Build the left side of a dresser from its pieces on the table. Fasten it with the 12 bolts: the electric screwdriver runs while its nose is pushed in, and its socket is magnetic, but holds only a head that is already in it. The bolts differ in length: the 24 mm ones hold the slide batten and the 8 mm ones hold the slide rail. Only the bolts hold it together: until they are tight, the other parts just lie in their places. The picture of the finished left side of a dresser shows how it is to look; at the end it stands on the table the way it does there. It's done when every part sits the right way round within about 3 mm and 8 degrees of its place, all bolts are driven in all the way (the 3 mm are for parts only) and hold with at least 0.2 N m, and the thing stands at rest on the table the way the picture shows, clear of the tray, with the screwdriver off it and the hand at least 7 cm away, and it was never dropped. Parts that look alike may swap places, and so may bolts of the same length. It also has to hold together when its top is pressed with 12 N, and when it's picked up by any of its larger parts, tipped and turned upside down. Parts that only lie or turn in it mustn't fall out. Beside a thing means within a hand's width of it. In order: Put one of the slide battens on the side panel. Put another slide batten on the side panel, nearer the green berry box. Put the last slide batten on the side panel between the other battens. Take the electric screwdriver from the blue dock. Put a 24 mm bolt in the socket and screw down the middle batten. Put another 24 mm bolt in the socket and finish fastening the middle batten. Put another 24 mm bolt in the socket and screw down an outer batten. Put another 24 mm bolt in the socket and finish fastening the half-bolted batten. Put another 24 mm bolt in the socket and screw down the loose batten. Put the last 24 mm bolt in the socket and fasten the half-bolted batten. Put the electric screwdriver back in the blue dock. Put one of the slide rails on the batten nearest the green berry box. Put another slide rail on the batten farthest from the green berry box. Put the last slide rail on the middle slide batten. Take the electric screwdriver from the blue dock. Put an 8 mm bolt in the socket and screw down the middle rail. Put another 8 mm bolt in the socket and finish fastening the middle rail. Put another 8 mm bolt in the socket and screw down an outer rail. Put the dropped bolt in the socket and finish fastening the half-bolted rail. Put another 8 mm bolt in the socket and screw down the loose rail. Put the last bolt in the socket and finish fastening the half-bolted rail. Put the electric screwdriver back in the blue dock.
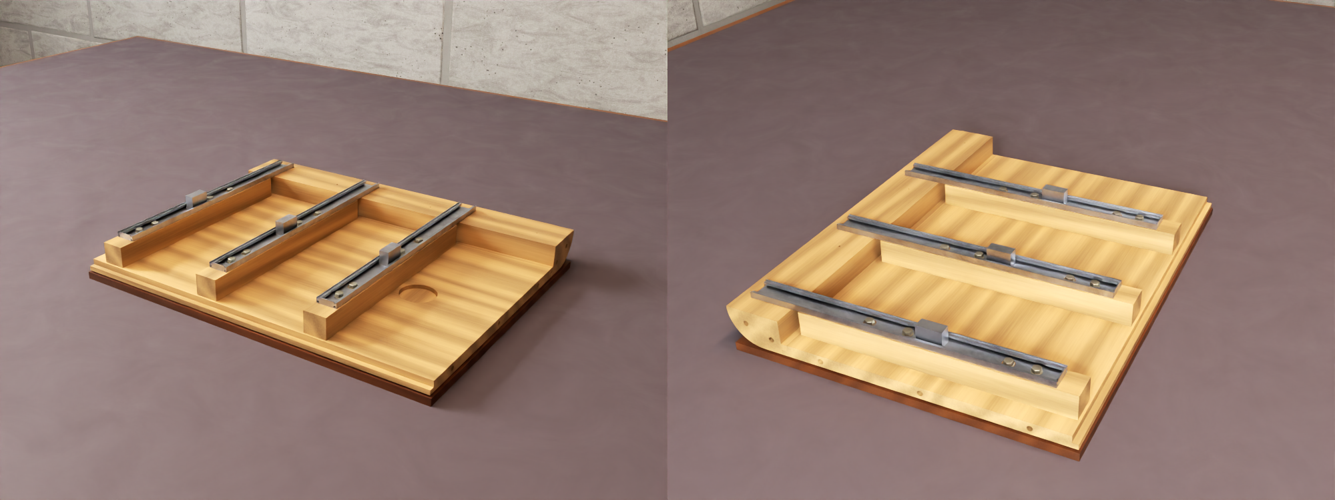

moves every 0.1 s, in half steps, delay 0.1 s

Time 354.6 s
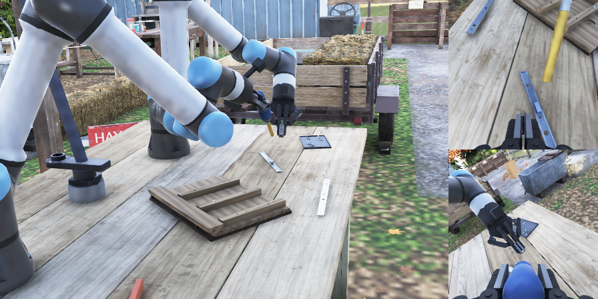C517 R520577595553541574562541433032 L536613635482573434403496523002

L483508489492516497500
L492504495
L498502498500502500500
hold
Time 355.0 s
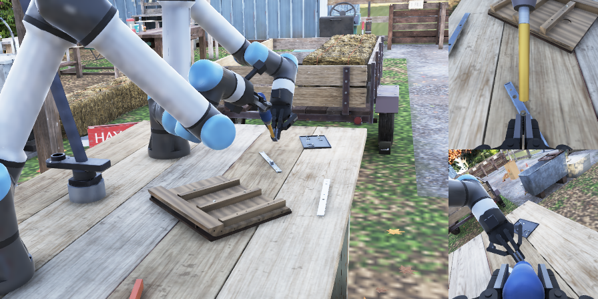C517 R520578596553541574562541433032 L533614633477570433406500533002

hold
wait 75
R500498502
R502500506
R505502510
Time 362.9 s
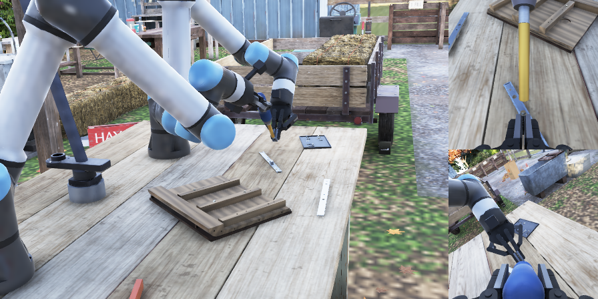C517 R520578596553541574562541433032 L533614633476571433406500533002

R505506510
R505506510502500498500
R503506508
R502506506
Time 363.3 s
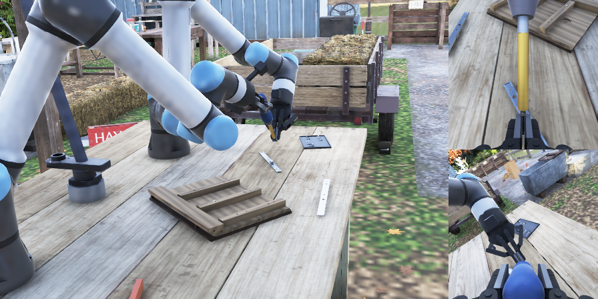C517 R522579598554540574562541433032 L533614633476571433406500533002

R500506504
R502506506 L498498498
R502506506
R502506504
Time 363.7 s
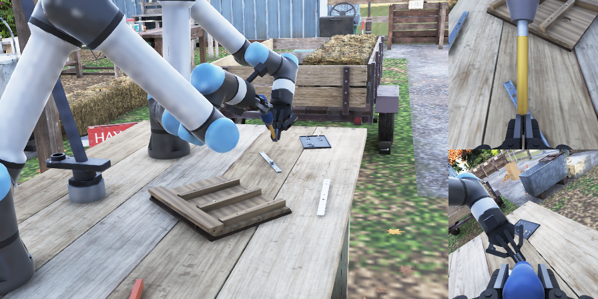C517 R522580599554540574562541433032 L533614633476571434406500533002

R500506504
R500508506
hold
R502508506
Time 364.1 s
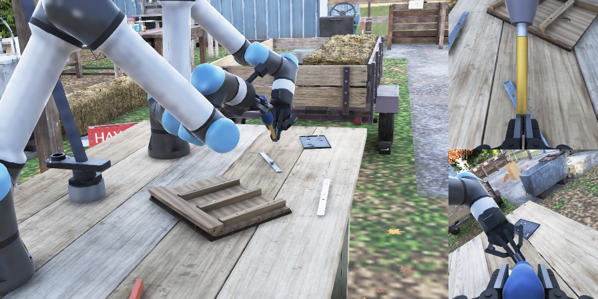C517 R522580599554540574562541433032 L533615633476571434406500533002

hold
hold
hold
hold
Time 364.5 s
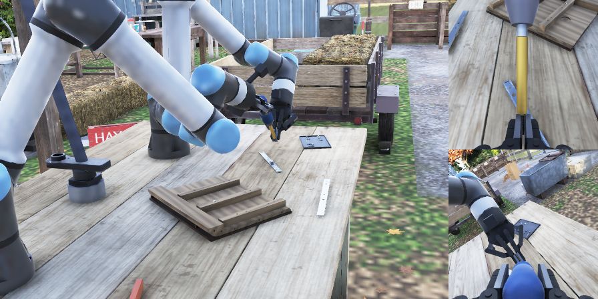C517 R522580599554540574562541433032 L533615633476571434406500534002

R500502502
R500500500
R500500498
R502500498
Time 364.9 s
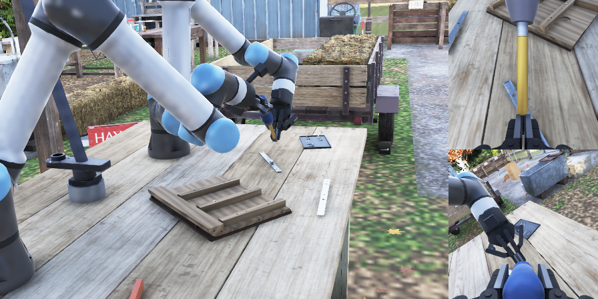C517 R522580599554540574562541433032 L533615633476571434406500533002

R502500500
hold
hold
hold
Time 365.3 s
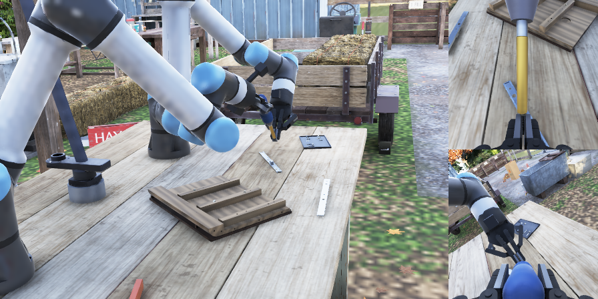C517 R522580598553540574562541433032 L533614633476571434406500533002

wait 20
R500500502
R500500500
R498496498
R498494494
R499490492
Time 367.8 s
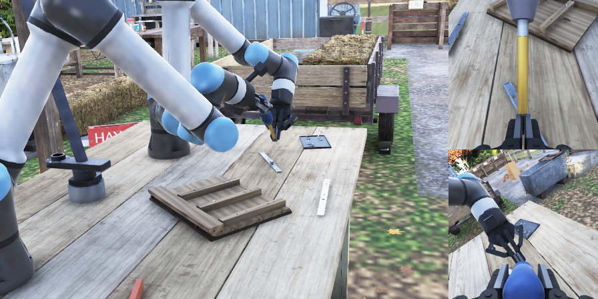C517 R521579598554540574562541433032 L533614633476571433406500533002

R499490492
R498492494
hold
hold
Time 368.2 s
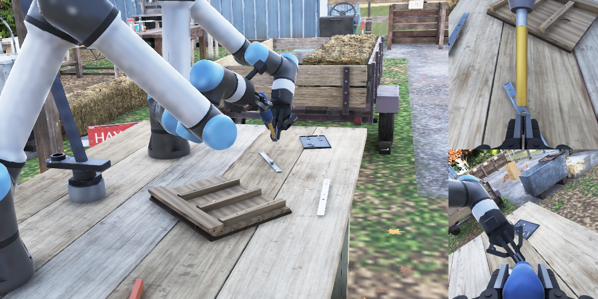C517 R521578596554540574562541433032 L533614633476571433406500533002

hold
hold
hold
hold
R500498498
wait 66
R498500502
R498502504
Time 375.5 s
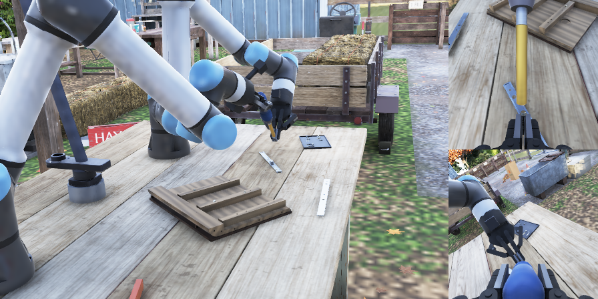C517 R521578596554540574562541433032 L533614633476571433406500533002

R500506506
R503508508
R503508508
R502506506
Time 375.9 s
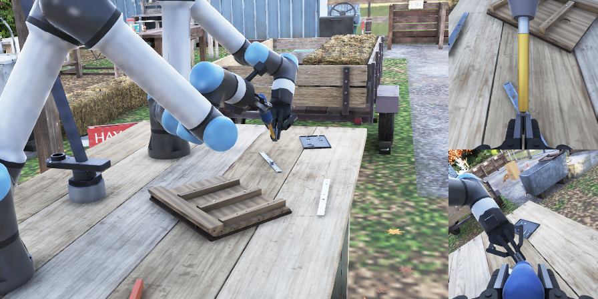C517 R521579598554540574562541433032 L533614633476571433406500533002

R502504506
R502506506
hold
R502506504
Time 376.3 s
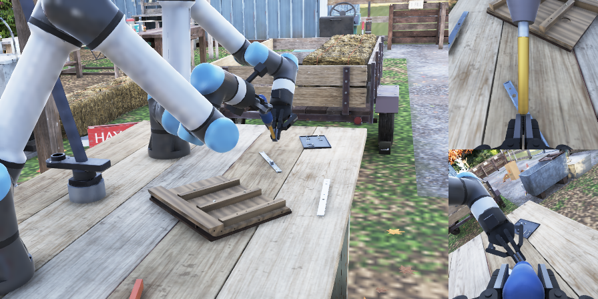C517 R521580599554540574562541433032 L533614633476571434406500533002

R502506506
R500508506
R500508506
hold
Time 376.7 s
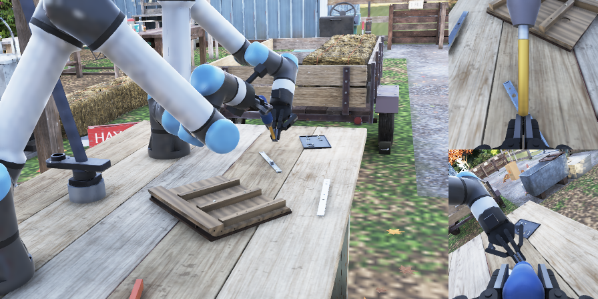C517 R521581599554540574562541433032 L533614633476571434406500534002

R502506504
hold
R500504502500500502500
R500502500
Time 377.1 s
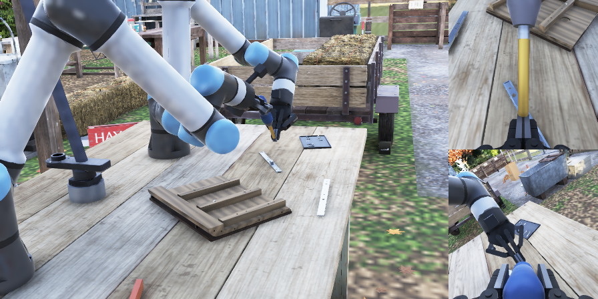C517 R522580599554540574562541433031 L533615633476571434406500533000

R500500498
R500498496
hold
R502500498
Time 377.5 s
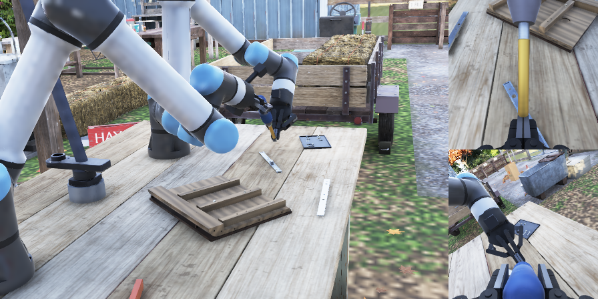C517 R521580599554540574562541433032 L533614633476571434406500533000

hold
R500500500
hold
hold
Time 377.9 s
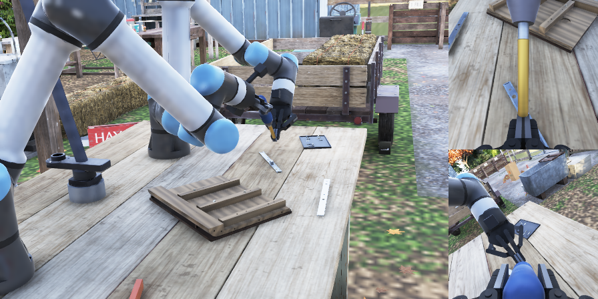C517 R521580598554540574562541433032 L533614633476571433406500533000

hold
hold
hold
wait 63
L500500498500500500514
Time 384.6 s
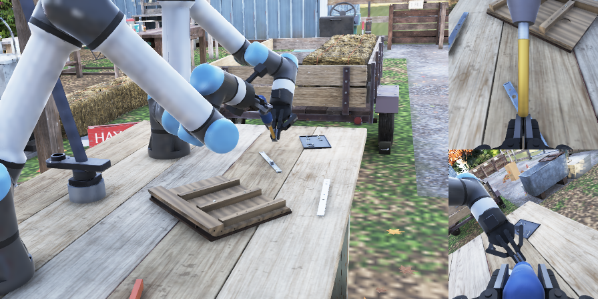C517 R521580598554540574562541433032 L533614633476571433406500533002

L500500498500500500508
L500500500
hold
hold
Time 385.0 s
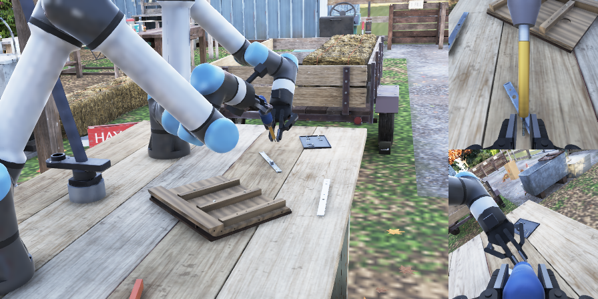C517 R521580599554540574562541433032 L533614633476571433406500533014

L502496504
L505490508
R498496496 L509484517502494502500
R495492492500500500500 L516480525506488504500
R487478485494500502500 L522482533511476507500
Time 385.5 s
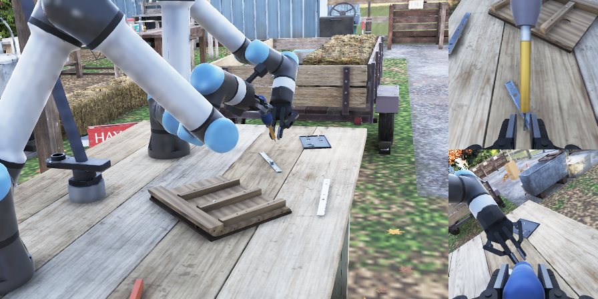C517 R521580598554540574562541433032 L534612634477571433405499532014

R476466476484500505500 L529484538515464511500
R461454465473500510500 L531488538521456513500
R449446455463500513500 L533492540525450514494
R436452444453502515500 L535496540525448514500
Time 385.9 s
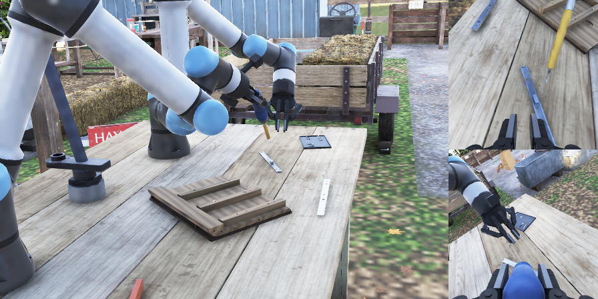C517 R515572592551553567560534428032 L541609643490578439401488502014

R425462437445502520500 L537498540525446514500
R423478437443500520500 L535504540527444514500
R426494443447500518500 L533508540527444514500
R443510454457500515500 L535512540527446514500
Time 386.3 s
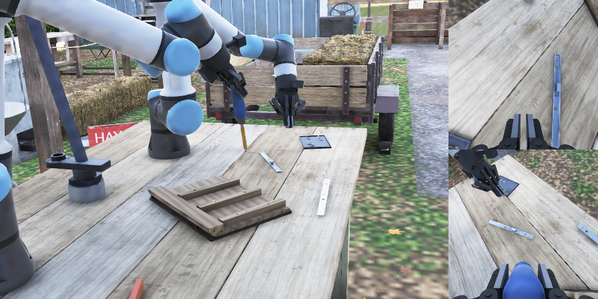C517 R499566579542581540557511418032 L548609652502588453411481460006

R462520467469500512500 L535516542527446514500
R479524481482500507500 L535522542527446514500
R492518495 L533526542527446514500
R498510498 L533528542527444514500
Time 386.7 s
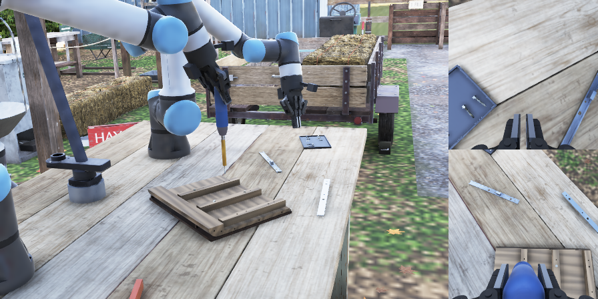C517 R492569573536590524556500417032 L555612660506595470432482428006

R500502500 L533528542527446512500
R500498500498500500500 L531526538525450512500
L524524532521458511500
L518520523517468509500
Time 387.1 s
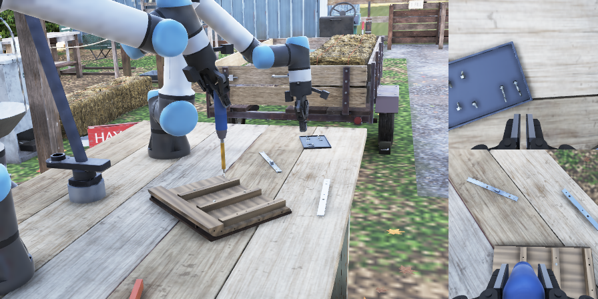C517 R491571573536591523556499417032 L563618670503600493472494404006

L511514515512480505500
L507506508506490502500
hold
hold
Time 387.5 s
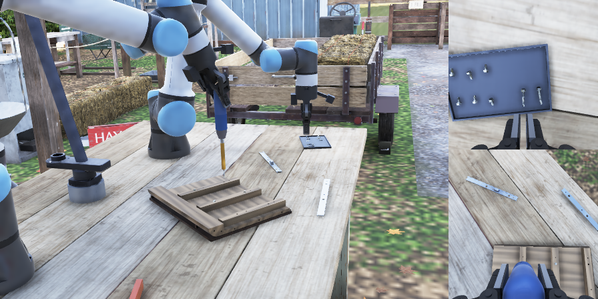C517 R491571573536591523556499417032 L565621672500600499485499401006

hold
hold
hold
hold
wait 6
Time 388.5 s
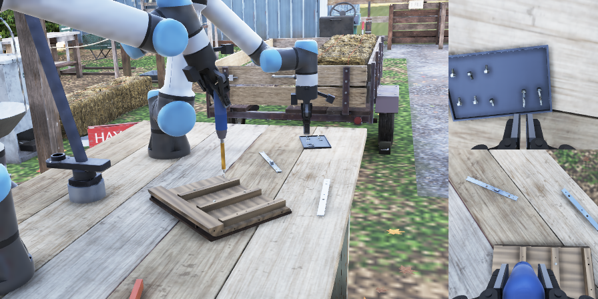C517 R491571573536591523556499417032 L565621672500600500485500401006

hold
hold
hold
hold
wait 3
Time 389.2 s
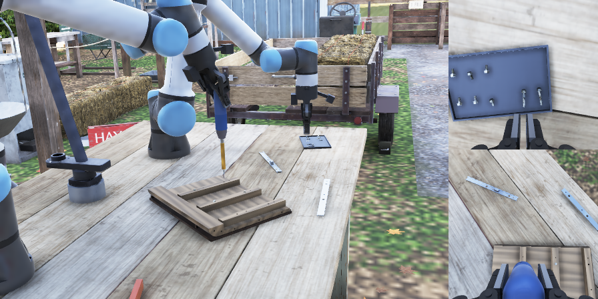C517 R491571573536591523556499417032 L565621672500600500485500401006

hold
hold
hold
hold
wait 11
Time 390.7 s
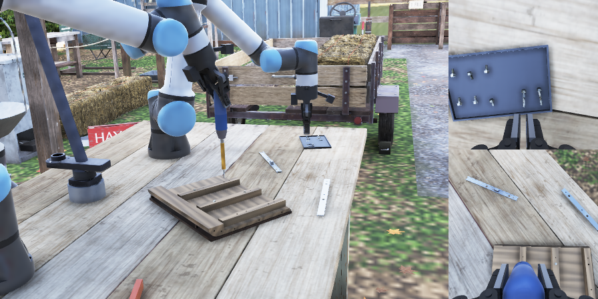C517 R491571573536591523556499417032 L565621672500600500485500401006

hold
hold
hold
hold
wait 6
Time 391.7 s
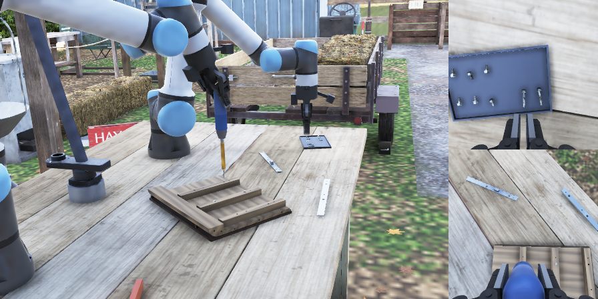C517 R491571573536591523556499417032 L565621672500600500485500401006

hold
hold
hold
hold
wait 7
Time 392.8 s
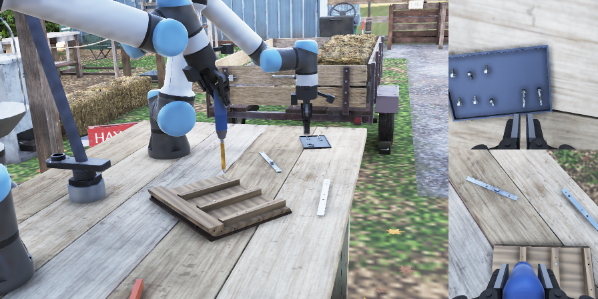C517 R491571573536591523556499417032 L565621672500600500485500401006

hold
hold
hold
hold
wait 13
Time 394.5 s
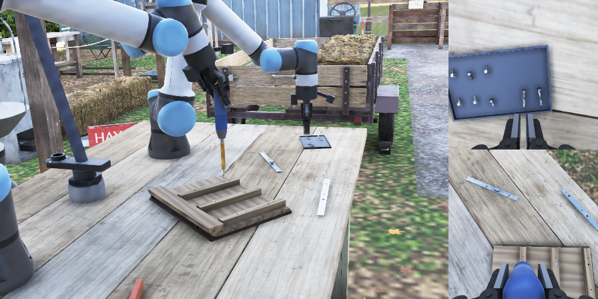C517 R491571573536591523556499417032 L565621672500600500485500401006

hold
hold
hold
hold
hold
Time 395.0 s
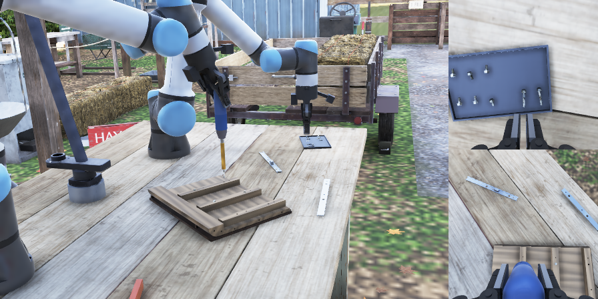C517 R491571573536591523556499417032 L565621672500600500485500401006

hold
hold
hold
hold
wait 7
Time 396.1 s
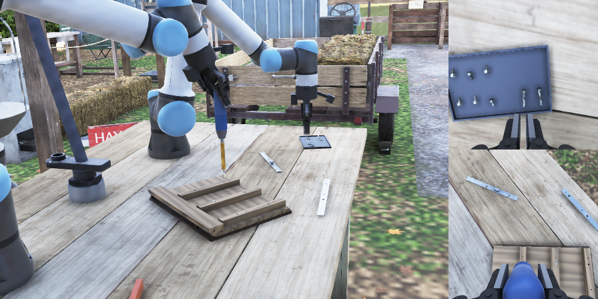C517 R491571573536591523556499417032 L565621672500600500485500401006

hold
hold
hold
hold
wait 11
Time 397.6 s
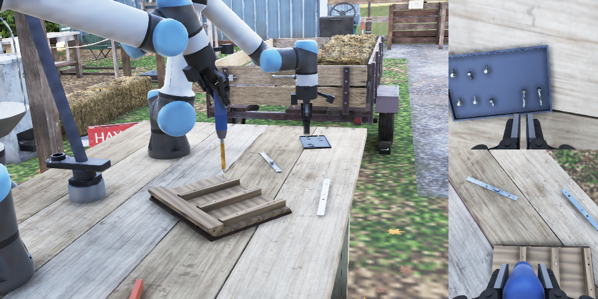C517 R491571573536591523556499417032 L565621672500600500485500401006

hold
hold
hold
hold
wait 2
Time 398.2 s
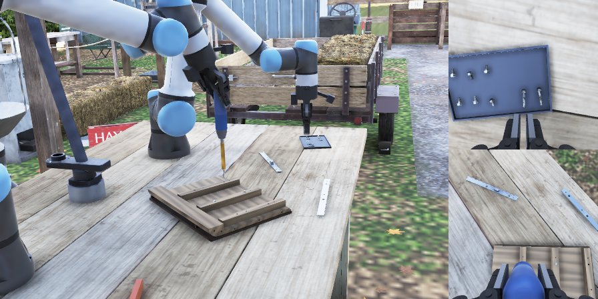C517 R491571573536591523556499417032 L565621672500600500485500401006

hold
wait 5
R500502500
R498506498
R498508496
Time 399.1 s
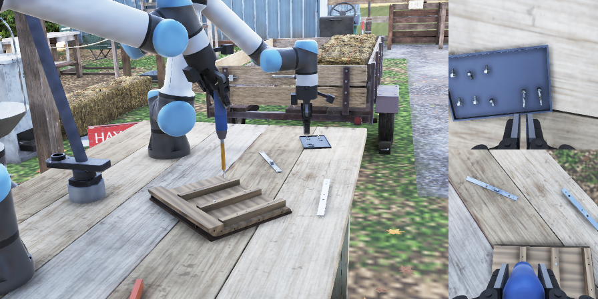C517 R491572573535591523556499417032 L565621672500600500485500401006

R498508498
R500508500
R500508500
hold
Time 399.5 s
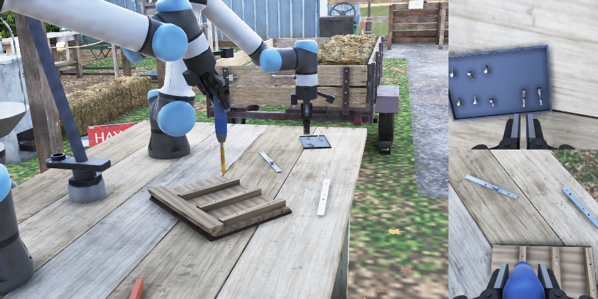C517 R491574572536591523556499417032 L565621672500600500485500401006

R500502500
R500502500
R500502500
R500500500
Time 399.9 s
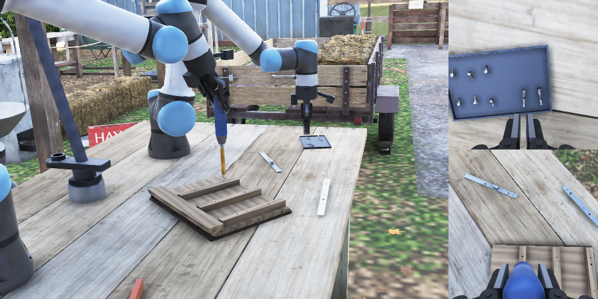C517 R491575572536591523556499417032 L565621672500600500485500401006

hold
hold
hold
hold
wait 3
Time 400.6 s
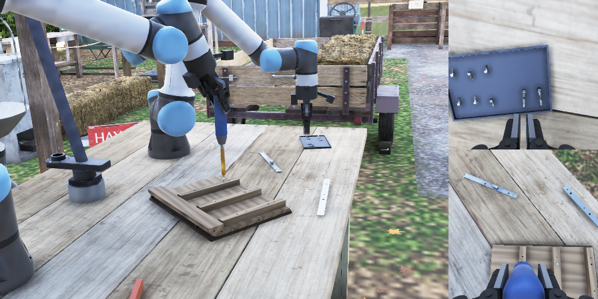C517 R491575573536591523556499417032 L565621672500600500485500401006

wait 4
R500500500
R500502500
R498504500
R498506498
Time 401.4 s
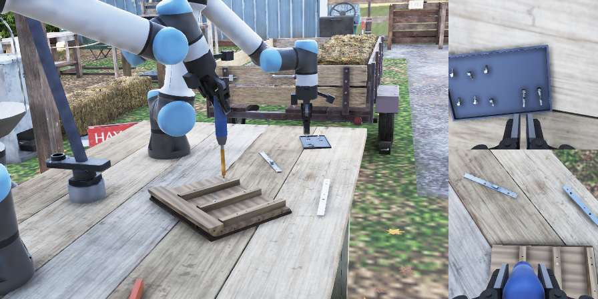C517 R491575573536591523556499417032 L565621672500600500485500401006

R500508498
R500508500
R498508500
R498510500
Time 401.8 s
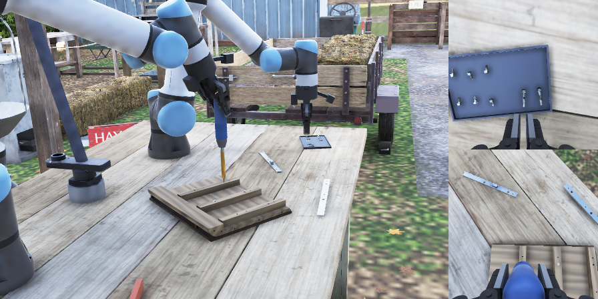C517 R491577572536591523556499417032 L565621672500600500485500401006

R500510500
R500508500
R500508498
hold
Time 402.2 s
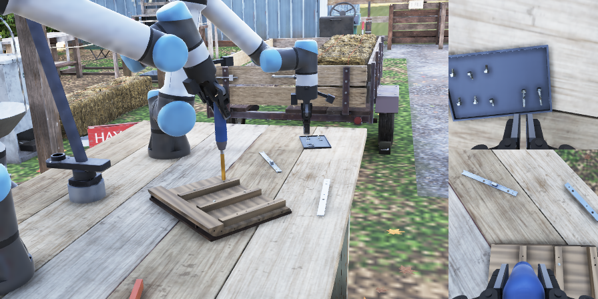C517 R491579572536591523556499417032 L565621672500600500485500401006

R500508500
hold
hold
hold
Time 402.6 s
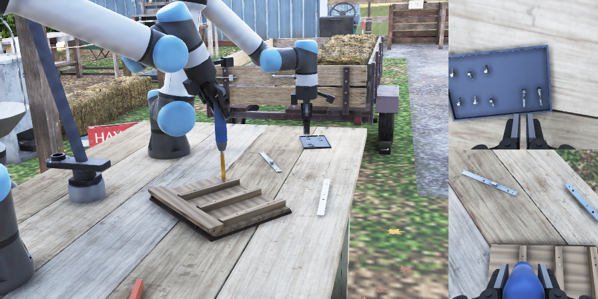C517 R491579572536591523556499417032 L565621672500600500485500401006

hold
hold
hold
hold
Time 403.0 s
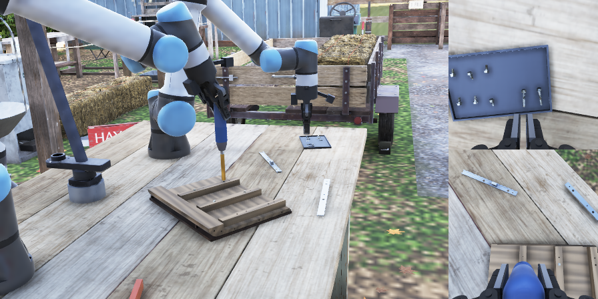C517 R491579572536591523556499417032 L565621672500600500485500401006

R500508500
hold
hold
hold
